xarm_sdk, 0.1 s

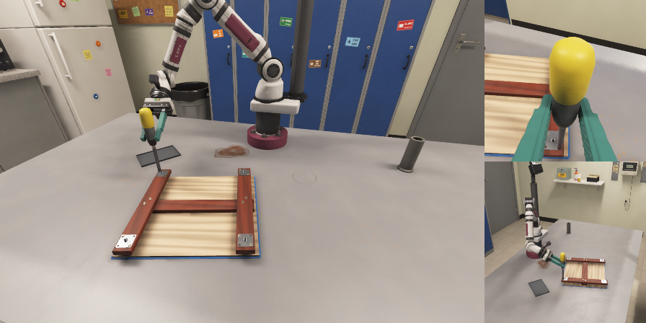R 373 -276 157, 84 22 -49, 25 -97 0, 29. Camera 867 158 434, -81 -26 -52, -29 96 -2
arm.set_servo_cartesian([372.6, -276.3, 156.9, 179.7, -60.8, 15.0])
arm.set_gripper_position(310)

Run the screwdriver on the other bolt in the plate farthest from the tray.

arm.set_servo_cartesian([372.7, -276.4, 158.3, 180.0, -60.5, 14.8])
arm.set_gripper_position(0)
